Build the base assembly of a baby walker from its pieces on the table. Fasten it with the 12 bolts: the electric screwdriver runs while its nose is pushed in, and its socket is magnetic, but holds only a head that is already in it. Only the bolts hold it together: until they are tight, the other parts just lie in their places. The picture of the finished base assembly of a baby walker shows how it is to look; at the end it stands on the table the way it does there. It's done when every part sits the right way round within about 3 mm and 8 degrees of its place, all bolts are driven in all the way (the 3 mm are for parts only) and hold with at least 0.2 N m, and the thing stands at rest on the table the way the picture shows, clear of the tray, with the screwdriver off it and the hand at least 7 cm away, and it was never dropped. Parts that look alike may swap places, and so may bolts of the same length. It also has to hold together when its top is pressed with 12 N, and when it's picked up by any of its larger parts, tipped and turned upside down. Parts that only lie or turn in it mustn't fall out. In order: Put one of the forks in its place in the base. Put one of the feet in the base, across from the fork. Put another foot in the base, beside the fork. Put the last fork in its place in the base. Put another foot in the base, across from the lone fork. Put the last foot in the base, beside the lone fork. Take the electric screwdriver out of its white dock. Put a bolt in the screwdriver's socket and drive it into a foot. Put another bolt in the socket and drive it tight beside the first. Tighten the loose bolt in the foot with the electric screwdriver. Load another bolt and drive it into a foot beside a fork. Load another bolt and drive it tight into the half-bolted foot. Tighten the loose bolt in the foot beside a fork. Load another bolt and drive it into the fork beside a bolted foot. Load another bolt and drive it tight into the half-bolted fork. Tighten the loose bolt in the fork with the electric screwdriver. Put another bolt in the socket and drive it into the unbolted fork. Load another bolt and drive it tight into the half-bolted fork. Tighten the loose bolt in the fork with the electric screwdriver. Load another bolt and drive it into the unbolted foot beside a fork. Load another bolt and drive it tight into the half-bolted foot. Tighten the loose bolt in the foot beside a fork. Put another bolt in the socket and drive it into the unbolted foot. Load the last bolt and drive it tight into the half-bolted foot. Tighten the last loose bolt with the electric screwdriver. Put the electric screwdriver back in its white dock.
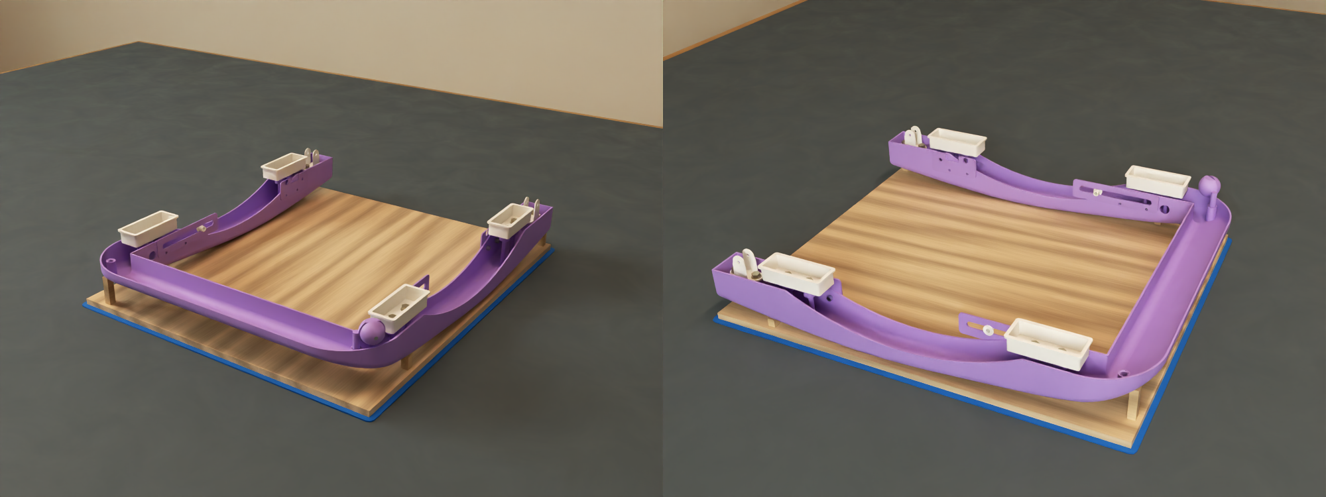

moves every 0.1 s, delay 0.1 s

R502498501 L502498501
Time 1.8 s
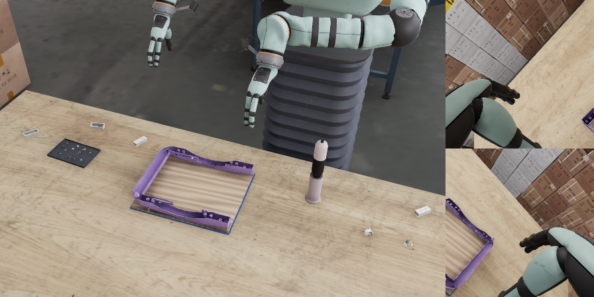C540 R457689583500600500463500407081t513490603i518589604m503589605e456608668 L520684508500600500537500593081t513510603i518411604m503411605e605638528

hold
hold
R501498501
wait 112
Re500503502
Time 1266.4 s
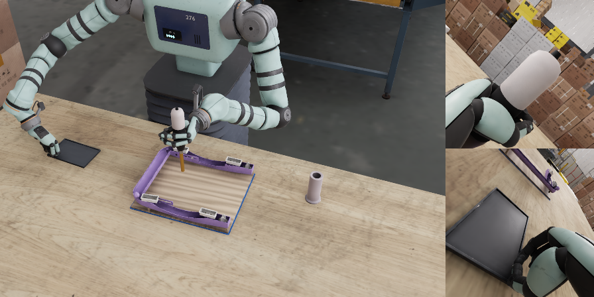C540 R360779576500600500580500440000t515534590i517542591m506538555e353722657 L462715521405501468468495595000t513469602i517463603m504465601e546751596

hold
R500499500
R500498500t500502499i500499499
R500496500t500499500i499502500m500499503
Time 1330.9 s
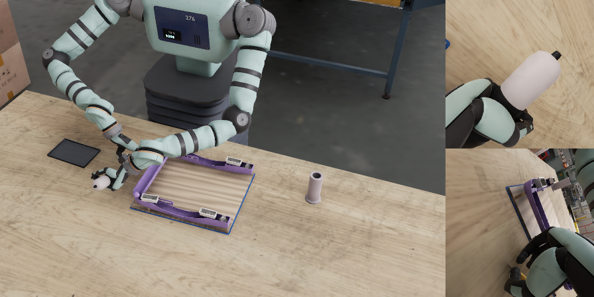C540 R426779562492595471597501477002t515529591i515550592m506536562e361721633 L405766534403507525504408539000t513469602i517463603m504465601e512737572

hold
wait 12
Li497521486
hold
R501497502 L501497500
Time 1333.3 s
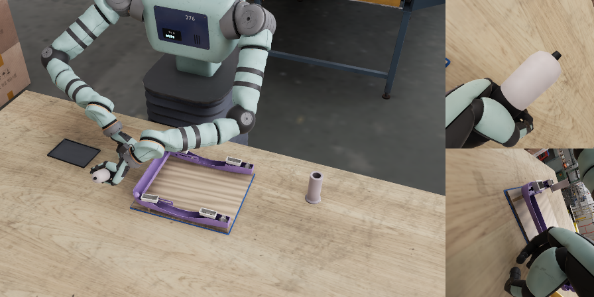C540 R426777563492595471597501477002t515529591i515550592m506536562e360720633 L408754529402508520503413550000t513469602i517463603m504465601e516735568

L516463494483495502500
R500497500500501500500 L517468495483495502500
R500496499501502500500 L516473495484495502500
R501494494502504499500 L516476494484495502500
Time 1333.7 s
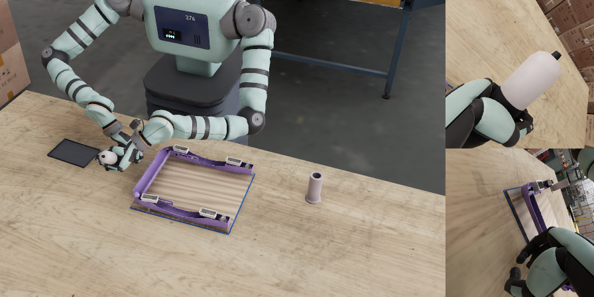C540 R426777563492595471597501476002t515529591i515550592m506536562e360720633 L415739526401509511501428570000t513469602i517463603m504465601e523736569

R501491489503506498500 L516479492483495502500
R500487484504510497500 L516480492483495502500
R500484479505513495500 L515480493483496501500
R500483476506514494500 L516481493484495502500
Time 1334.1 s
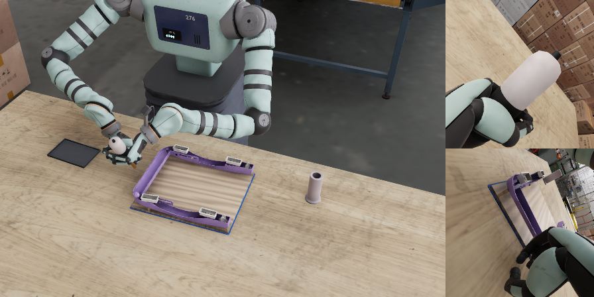C540 R426773558492597476594499467002t515529591i515550592m506536562e361719630 L422730522400508501497448586000t513469602i517463603m504465601e528738571

R500484475506515495500 L516485493484495502500t505482493
R500484475506515495500 L516491493483495502500
R499484474506515495500 L516497492483495502500e508509512
R499486475506515495500 L515503494485495502500
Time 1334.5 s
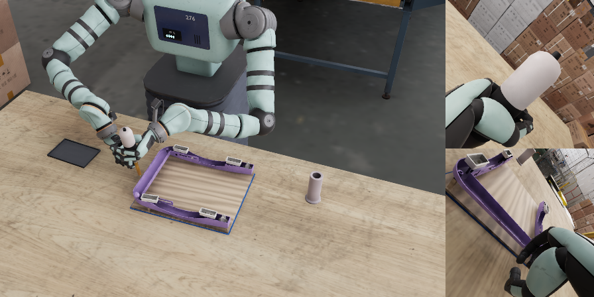C540 R426766545498599488583495444002t515529591i515550592m506536562e366715620 L430724517400504492491474596000t513469602i517463603m504465601e533742576

R499487475505515495500 L513506495487496502500
R499487476505515494500 L510507496490497501500
R498488476506515494500 L507508497493498501500
R498488476506515495500 L504507499496499501500
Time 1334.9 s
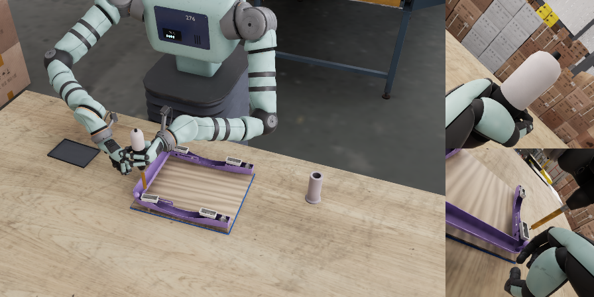C540 R426762536504600497569495428002t515529591i515550592m506536562e369713615 L434727515401500487487491599000t513469602i517463603m504465601e534746582

R499487476506515495500 L502505501498499500500
R499487475506515495500 L501501501
R499489476505515495500
R499490476505516495500
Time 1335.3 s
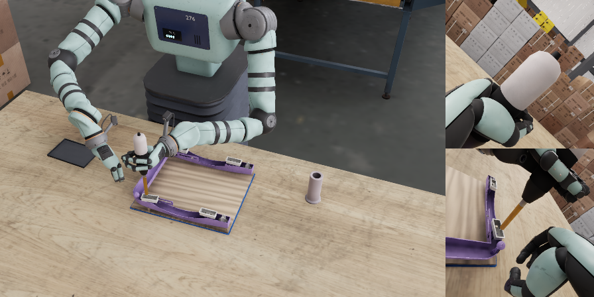C540 R425757524512599506551499414002t515529591i515550592m506536562e376709607 L435729514401498485485495599000t513469602i517463603m504465601e533748585

R499491475506515495500 L500498502
R499493478505513496500
R499493483504512497500
R499494488502509498500
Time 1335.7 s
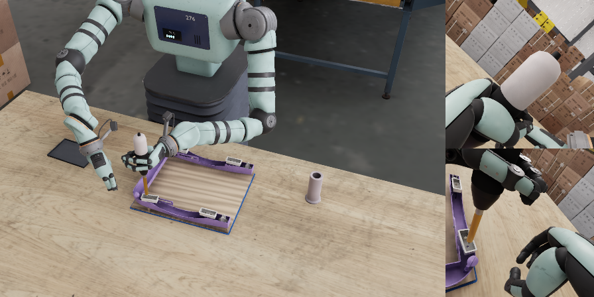C540 R425754513522597511530504405002t515529591i515550592m506536562e384705600 L435730514401498485485495599000t513469602i517463603m504465601e533748585

R499496493501505498500
R499497497
R500497500500501500500
L500498501
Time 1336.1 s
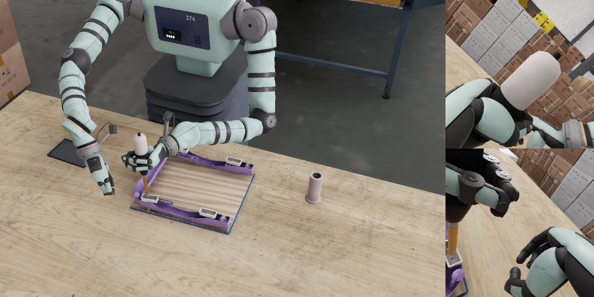C540 R424753509526596512522506403002t515529591i515550592m506536562e389703597 L435730514401498485485495599000t513469602i517463603m504465601e533748585

hold
Lt506483493
hold
hold
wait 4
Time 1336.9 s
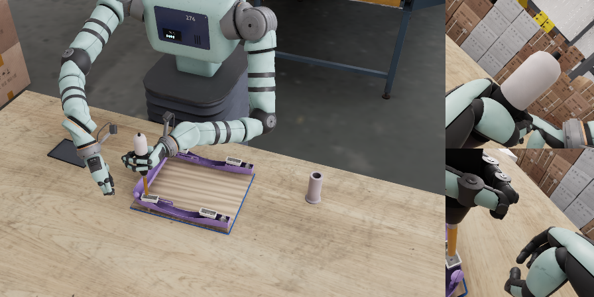C540 R424752509526596512521506403002t515529591i515550592m506536562e389703597 L435730514401498485485495599000t513468602i517463603m504465601e533748585

hold
hold
hold
hold
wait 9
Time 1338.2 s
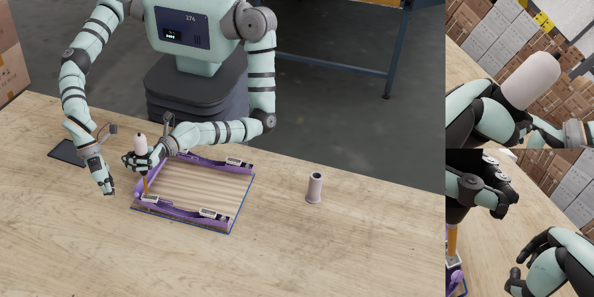C540 R424752509526596512521506403002t515529591i515550592m506536562e389703597 L435730514401498485485495599000t513468602i517463603m504465601e533748585

hold
hold
hold
hold
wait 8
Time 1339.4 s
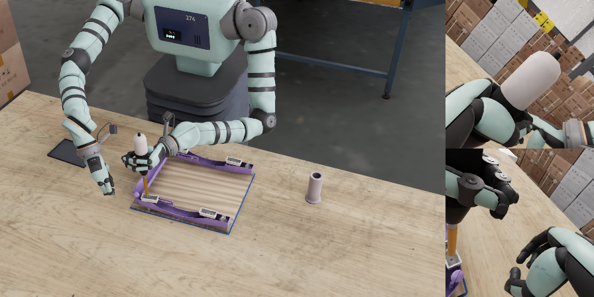C540 R424752509526596512521506403002t515529591i515550592m506536562e389703597 L435730514401498485485495599000t513468602i517463603m504465601e533748585

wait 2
L500499502t506483494
L500500502
L500501501
L500501501
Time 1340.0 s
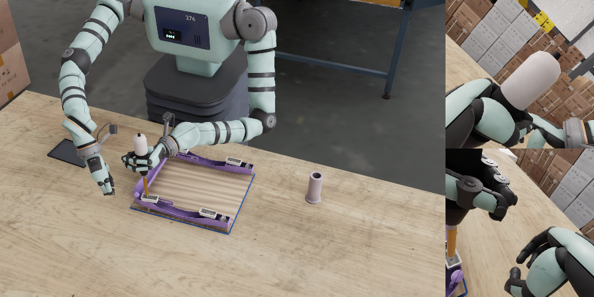C540 R424752509526596512521506403002t515529591i515550592m506536562e389703597 L435730514401498485485494599000t513469602i517463603m504465601e533748585

L500501501t506482493
L500501501
L500501502
hold
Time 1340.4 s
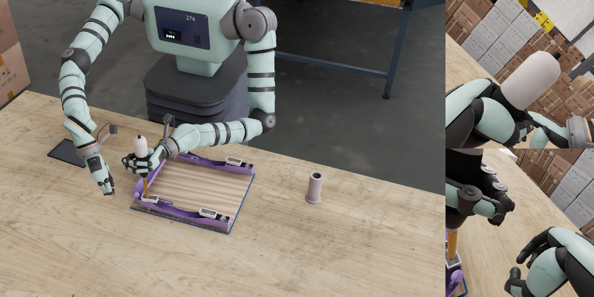C540 R424752509526596512521506403002t515529591i515550592m506536562e389703597 L435732514401498485485495599000t513469602i517463603m504465601e533748586

hold
hold
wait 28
L500499501
L499501501
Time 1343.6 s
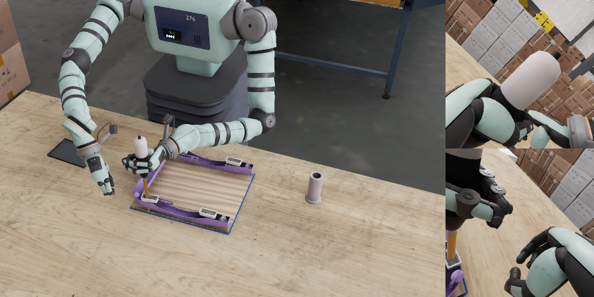C540 R424752509526596512521506403002t515529591i515550592m506536562e389703597 L435732514401498485485495599000t513469602i517463603m504465601e533749586

L499501501
hold
hold
hold
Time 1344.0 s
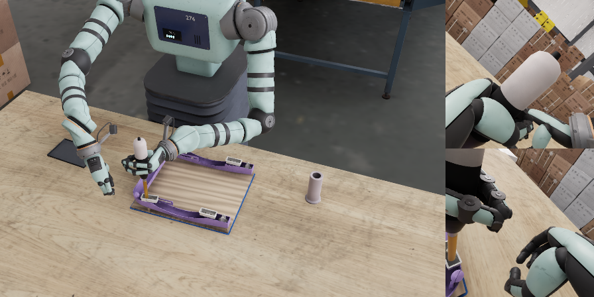C540 R424752509526596512521506403002t515529591i515550592m506536562e389703597 L435733514401498485485495599000t513469602i517463603m504465601e532749587

hold
L501497502
L501498503
hold
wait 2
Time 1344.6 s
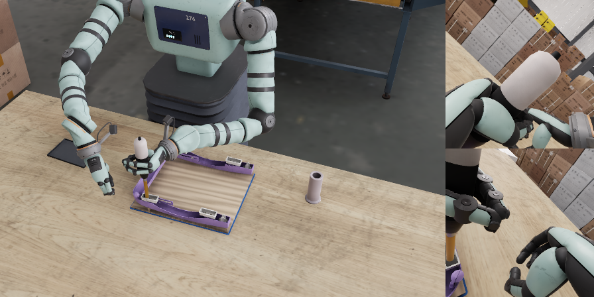C540 R424752509526596512521506403002t515529591i515550592m506536562e389703597 L435733515401498485485495599000t513469602i517463603m504465601e533749587

L500499501
hold
hold
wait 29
L500499503
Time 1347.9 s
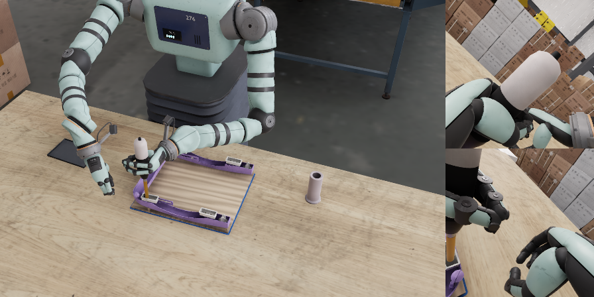C540 R424752509526596512521506403002t515529591i515550592m506536562e389703597 L435733515401498485485495599000t513469602i517463603m504465601e533749587

L500500504
L500500504
hold
L501499501
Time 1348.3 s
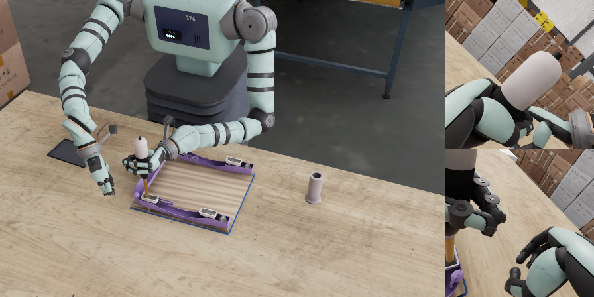C540 R424752509526596512521506403002t515529591i515550592m506536562e389703597 L435734516401498485485495599000t513469602i517463603m504465601e533750588

L501499499
L500499499
L500499499
hold
